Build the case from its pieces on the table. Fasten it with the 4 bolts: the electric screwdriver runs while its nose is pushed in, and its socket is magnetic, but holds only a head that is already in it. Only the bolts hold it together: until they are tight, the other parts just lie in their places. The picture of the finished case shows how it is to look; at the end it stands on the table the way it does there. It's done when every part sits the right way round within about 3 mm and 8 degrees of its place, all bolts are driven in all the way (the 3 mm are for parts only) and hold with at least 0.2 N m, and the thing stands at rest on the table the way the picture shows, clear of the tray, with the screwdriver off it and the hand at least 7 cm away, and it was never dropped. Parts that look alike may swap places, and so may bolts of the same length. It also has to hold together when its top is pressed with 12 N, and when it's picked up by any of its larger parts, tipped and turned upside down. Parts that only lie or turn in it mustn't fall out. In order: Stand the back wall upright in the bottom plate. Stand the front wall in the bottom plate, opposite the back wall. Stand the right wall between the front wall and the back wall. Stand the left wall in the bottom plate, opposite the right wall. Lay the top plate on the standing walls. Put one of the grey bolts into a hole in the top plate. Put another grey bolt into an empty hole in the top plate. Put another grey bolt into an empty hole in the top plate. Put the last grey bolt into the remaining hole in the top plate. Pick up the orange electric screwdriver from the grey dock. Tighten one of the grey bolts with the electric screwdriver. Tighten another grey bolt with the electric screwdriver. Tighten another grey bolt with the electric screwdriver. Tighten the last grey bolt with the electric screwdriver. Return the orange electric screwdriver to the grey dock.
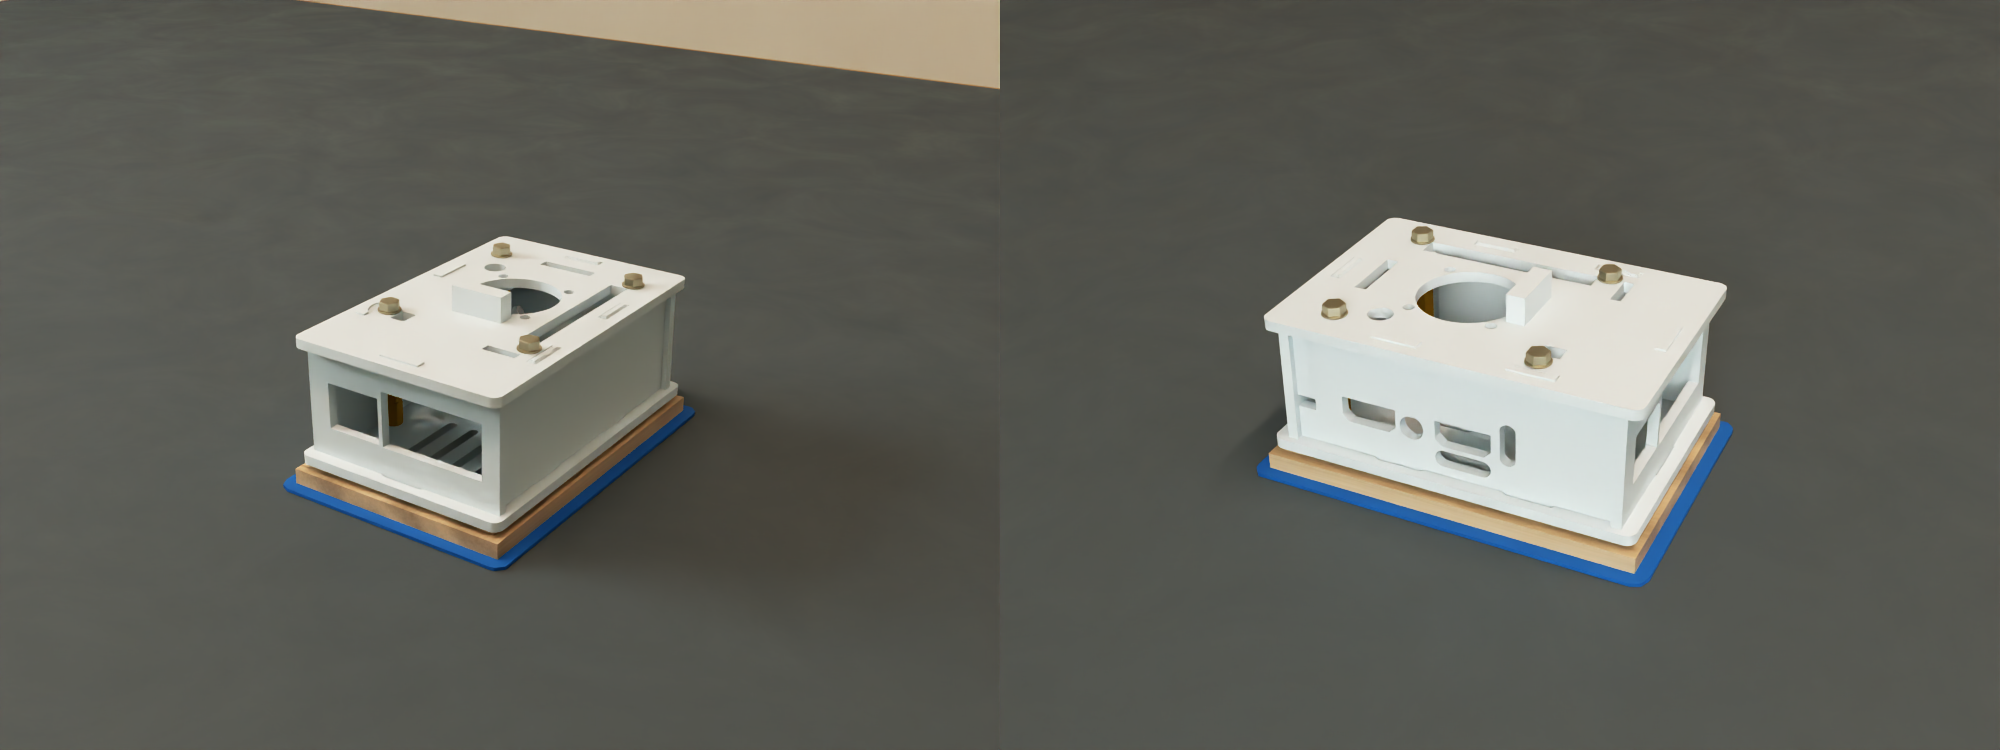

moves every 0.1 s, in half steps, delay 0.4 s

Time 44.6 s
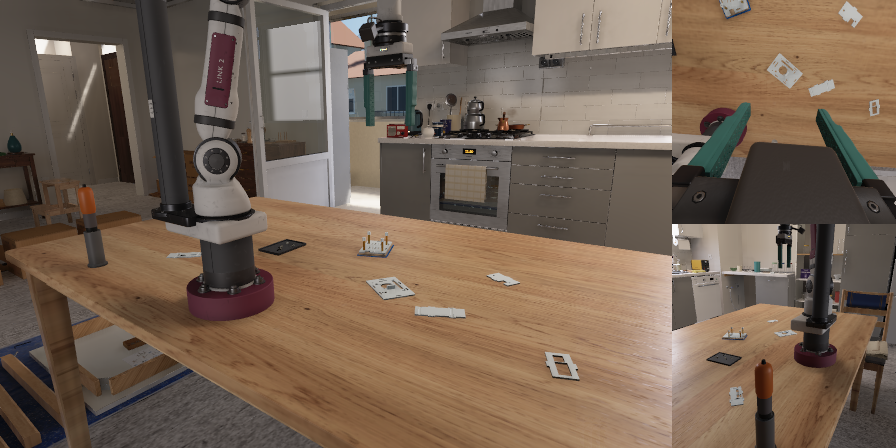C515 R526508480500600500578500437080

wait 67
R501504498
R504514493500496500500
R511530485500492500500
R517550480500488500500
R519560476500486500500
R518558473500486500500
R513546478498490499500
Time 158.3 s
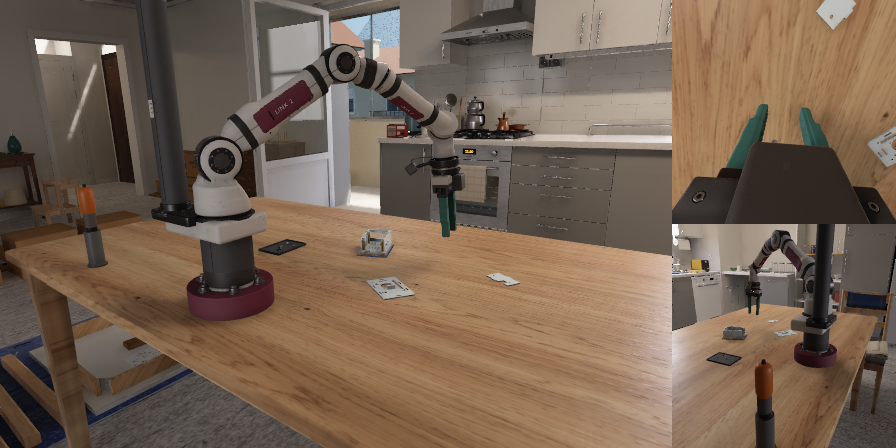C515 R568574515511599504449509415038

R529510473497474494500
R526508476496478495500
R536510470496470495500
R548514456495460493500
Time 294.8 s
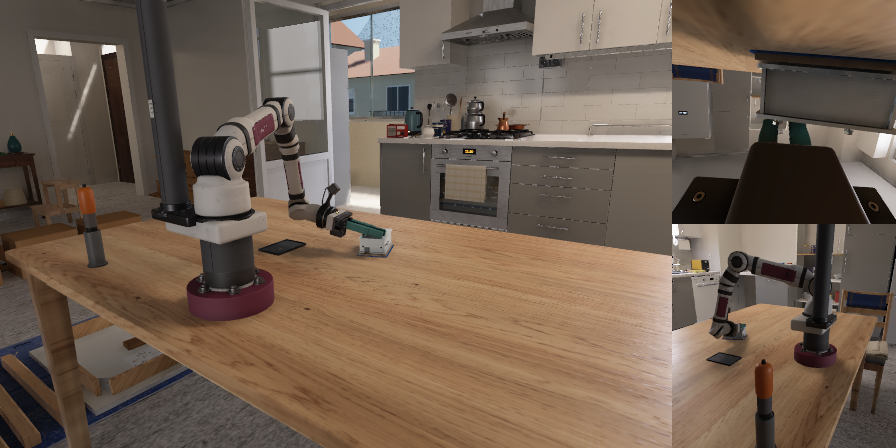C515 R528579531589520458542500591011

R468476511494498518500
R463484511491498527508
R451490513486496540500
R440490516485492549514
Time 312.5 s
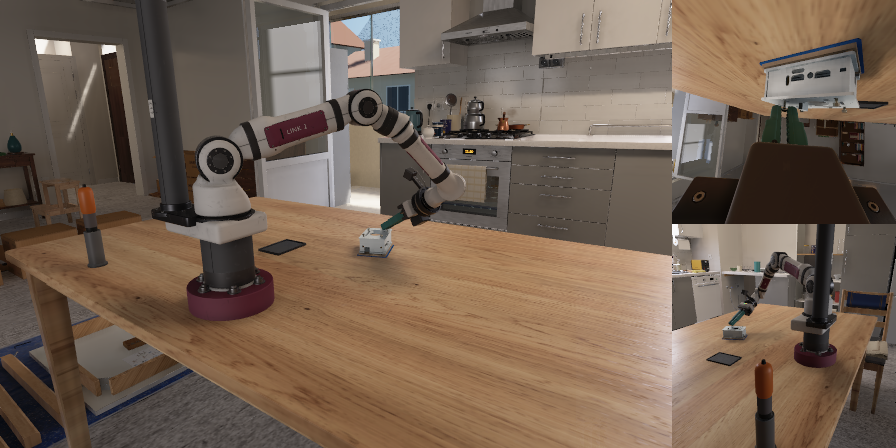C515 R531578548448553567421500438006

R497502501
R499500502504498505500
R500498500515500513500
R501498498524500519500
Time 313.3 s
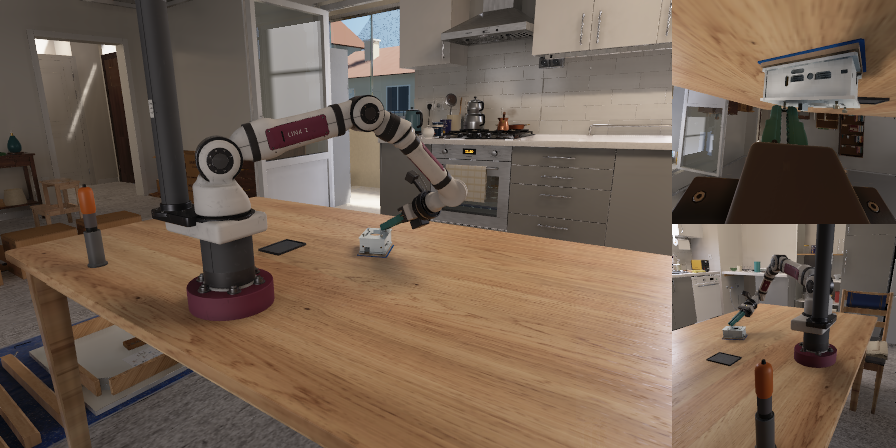C515 R531578549444545570422499438006

R501502498511502509500
hold
R500502500500500500500
hold
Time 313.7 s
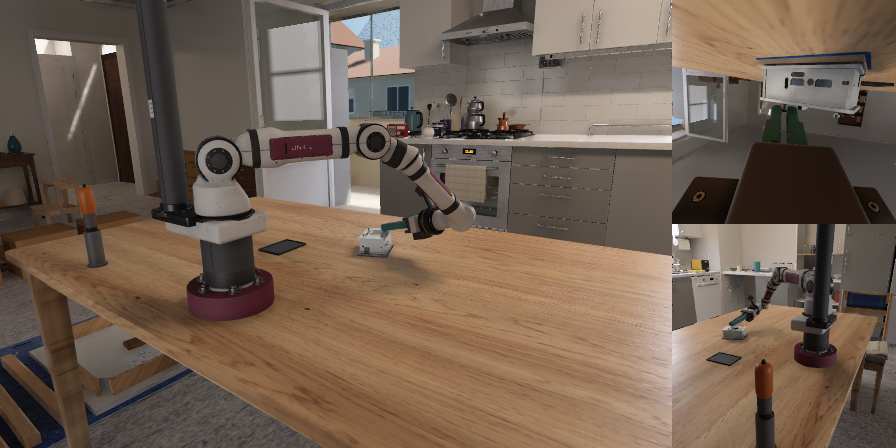C515 R531578548439525575422499437006

hold
hold
hold
hold
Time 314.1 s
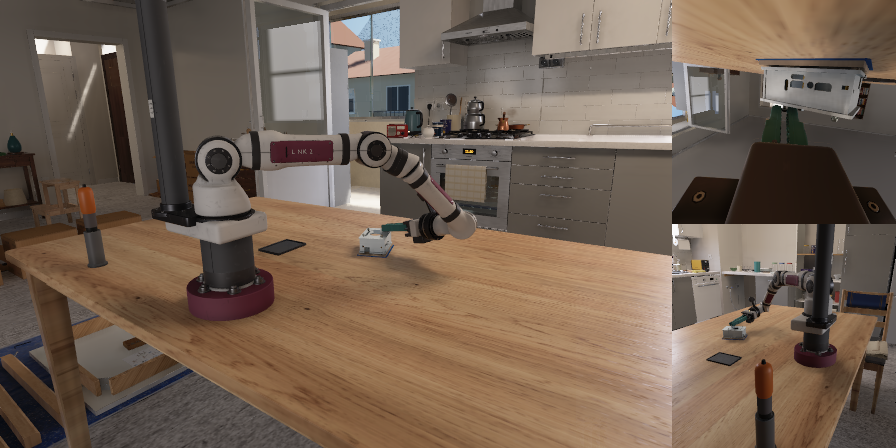C515 R531578548439521576422499438006

hold
R500500500500500500515
R500500500500500500505
hold
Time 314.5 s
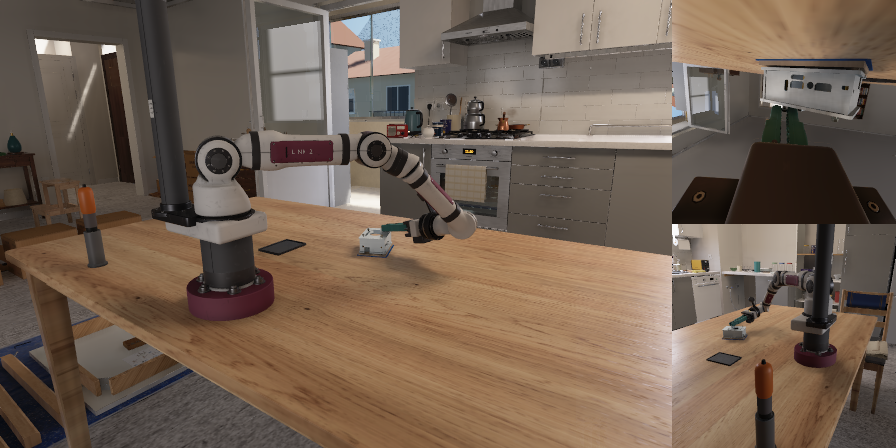C515 R531578548439521576422499438006

hold
hold
hold
hold
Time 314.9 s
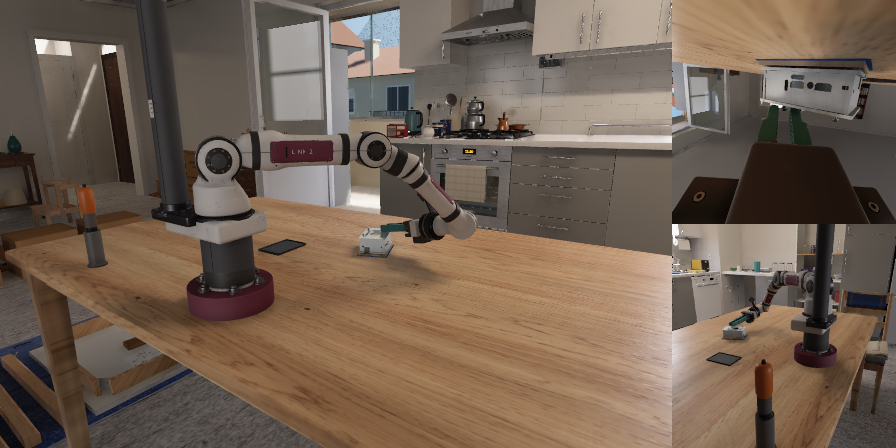C515 R531578548439521576422499438013

hold
hold
hold
hold
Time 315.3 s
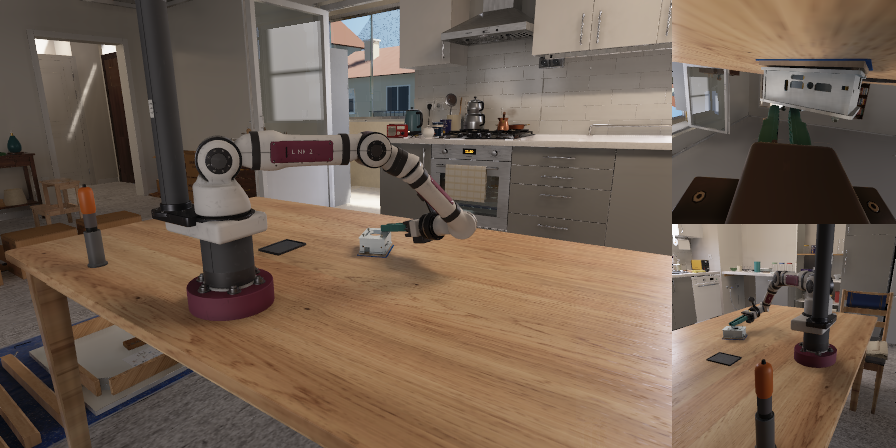C515 R531578548439521576422499438011

hold
hold
hold
hold
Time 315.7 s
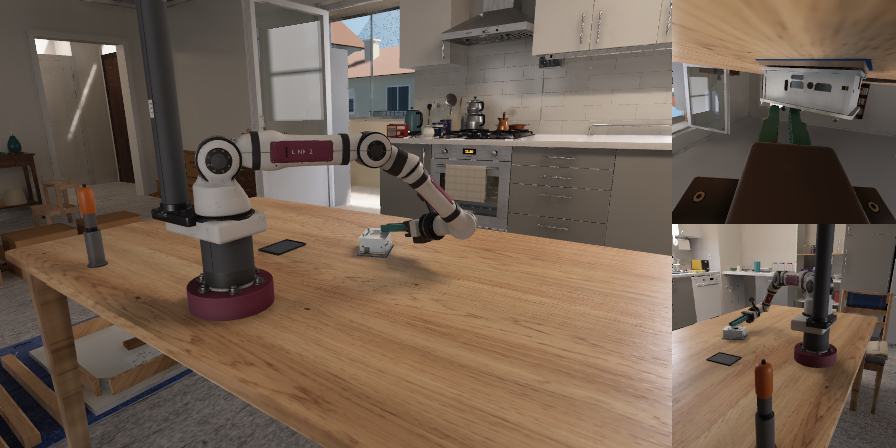C515 R531578548439521576422499438011

hold
hold
hold
hold
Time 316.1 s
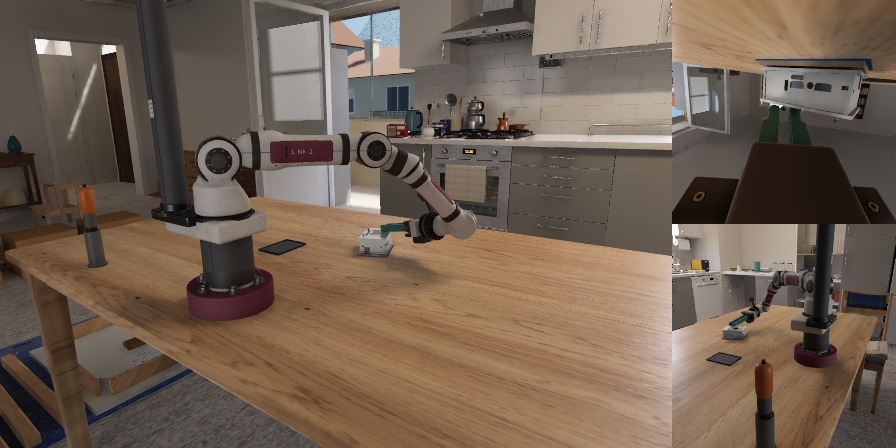C515 R531578548439521576422499438011

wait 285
R505492496
R507482492
R506476490
R503474490501498498500
R494478499500494496500
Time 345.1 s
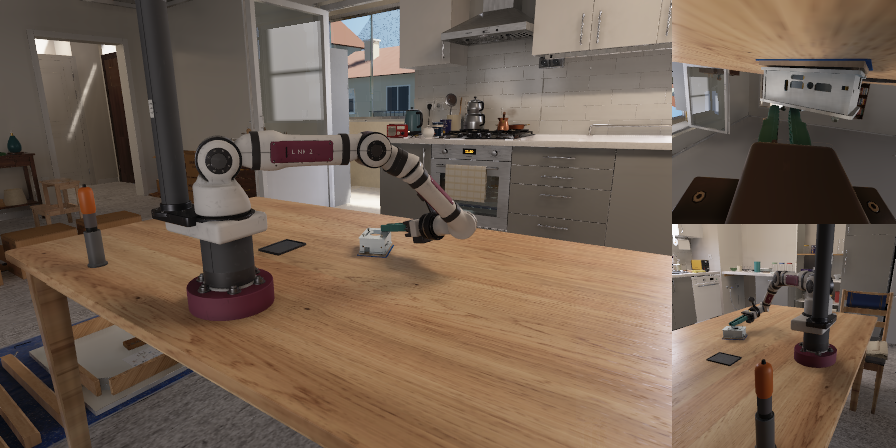C515 R531578548439521576422499438011

R482482508500490493500
R460482521498482487500
R442478531499474481500
R429476542500468479500
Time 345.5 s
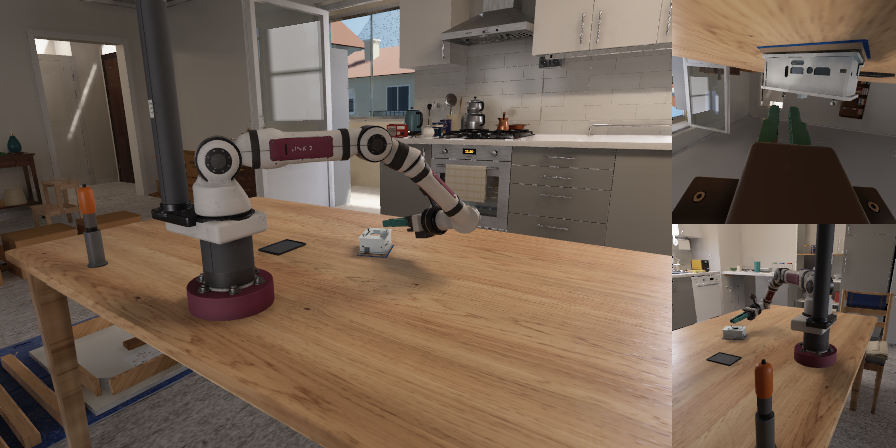C515 R532574546439521576422500437011

R423476545501462478504
R417476547503460479500
R412474544506458478508
R409474542509458477500
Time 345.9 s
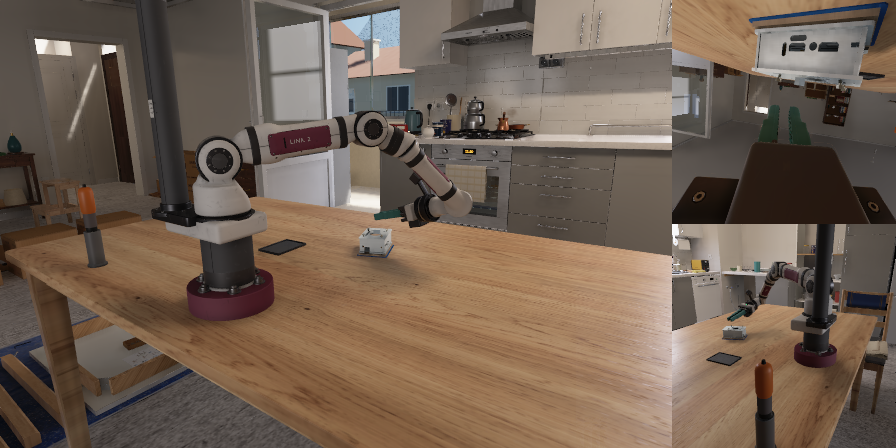C515 R525570550433528568430506429011

R408474539509458477507
R416476532509460480500
R427480527510462483504
R442484520508472486500
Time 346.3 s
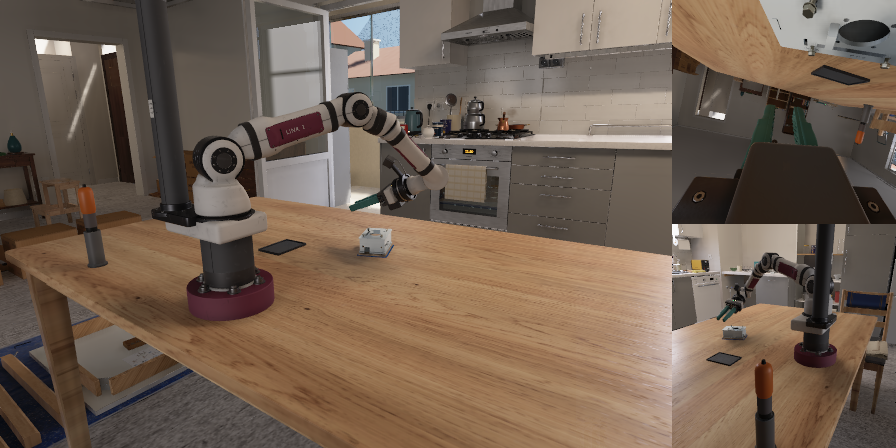C515 R507565560422539549454517413023

R457488514506480490506
R461488512505480491500
R455486513506476490509
R437482517511468485500
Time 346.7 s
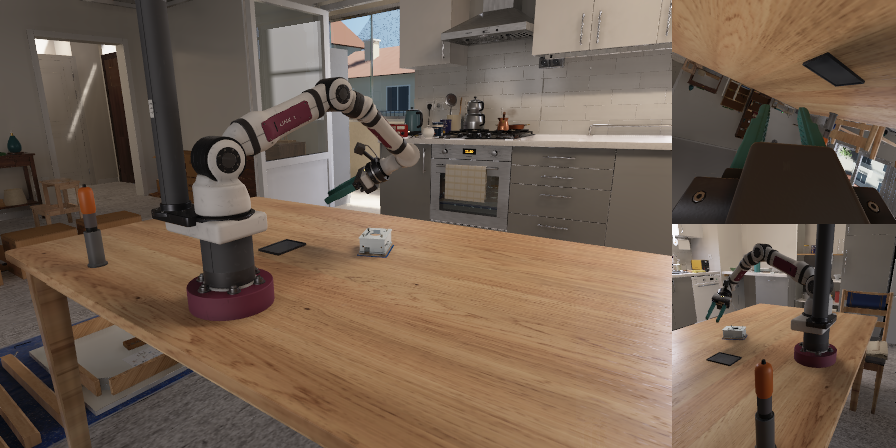C515 R490560567417549528484528405034

R417478519516460481504
R408476519518456481500
R409474517518454481500
R419478513516458484500
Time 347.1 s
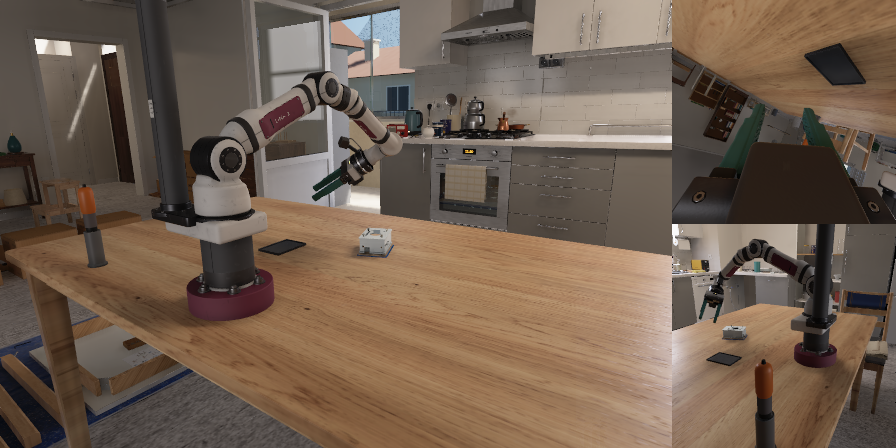C515 R480557570418555517502532405049

R432482509514466487500
R449486508511474493500
R460490505508480493505
R457488503509478492500
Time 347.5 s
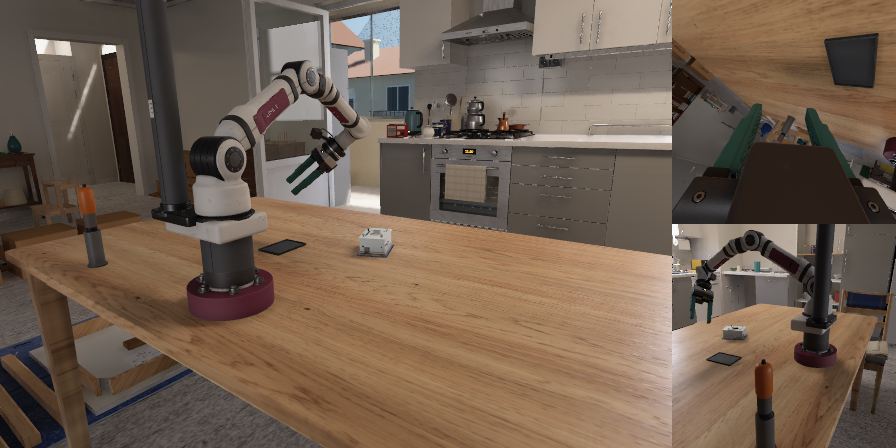C515 R462552574424565499536541416053

R444484505512472491500
R426482503518462489500
R413478503520456489497
R406476499521452487500
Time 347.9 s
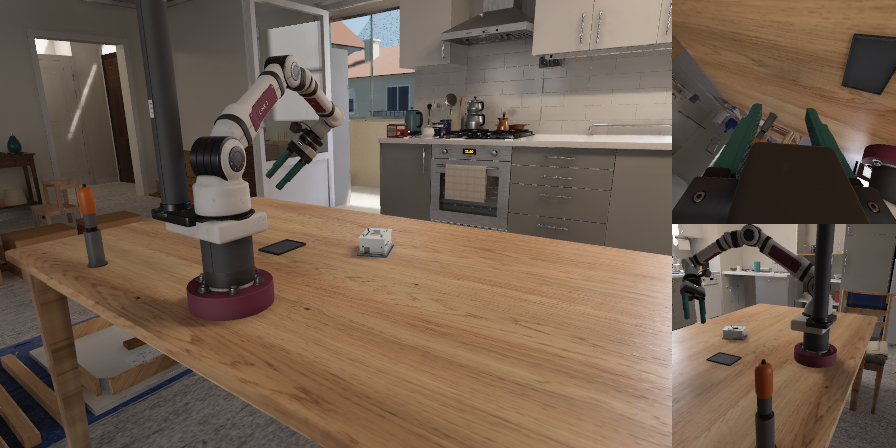C515 R450549576431572490555543429053

R407476497521452487500
R421482496517460491500
R438488496513470494500
R454492496511478497500
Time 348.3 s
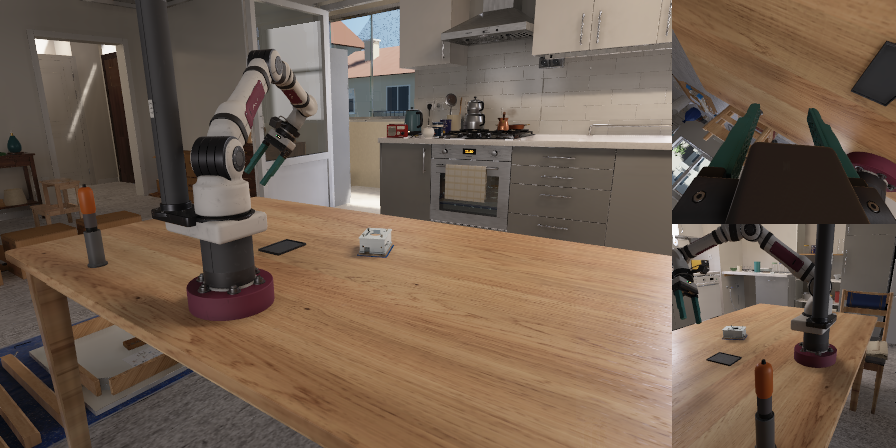C515 R435545576441579482575545451056

R462492494508482498500
R450490490511476497500
R432488486515466495500
R416484481518458492500
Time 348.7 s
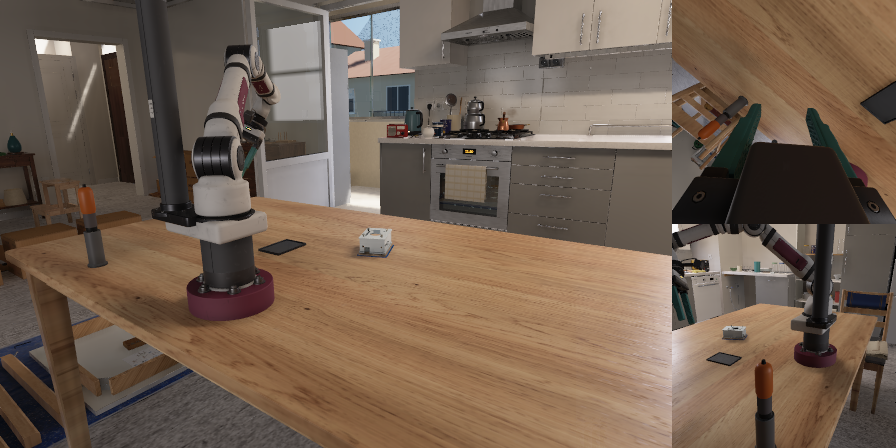C515 R418542576454586477589542482055

R409482477520454493500
R408482472520452493500
R412484468517456494500
R431488472514464496500
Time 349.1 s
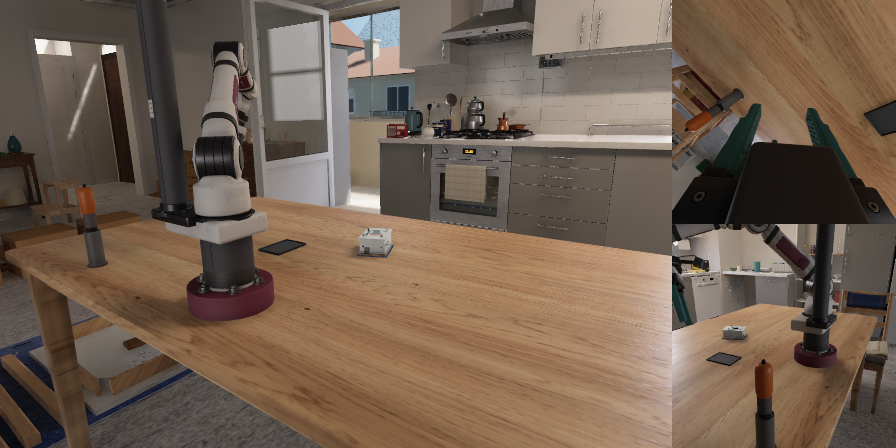C515 R407540573462589476592540502055

R450492478510474499500
R461492480507480500500
R464492479507480500500
R452492472509472496500
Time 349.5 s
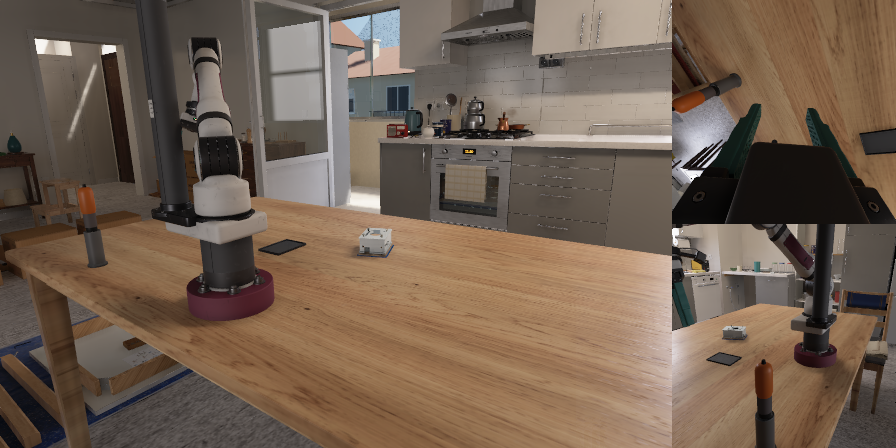C515 R388536567475594478587532538055

R438490464512464495500
R427488451515456495500
R422486443516452496500
R422488436515452497500
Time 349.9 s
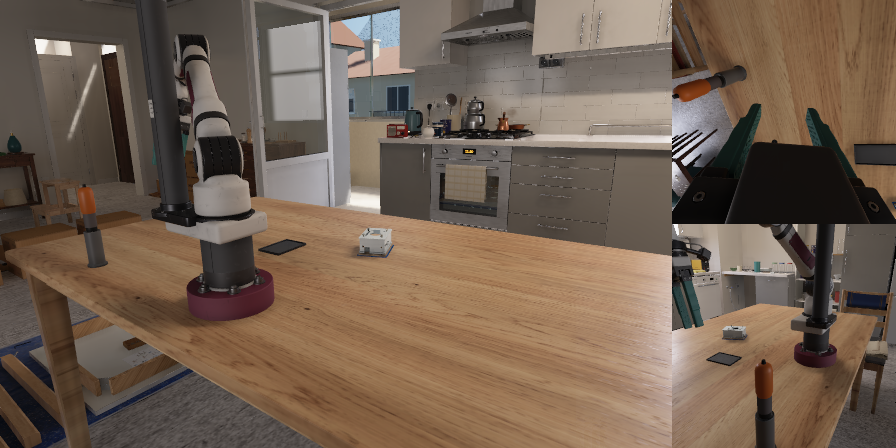C515 R378534563480596481579527555055

R426490432515452497500
R428490428514452496500
R430490429514452496500
R436494435512458495500
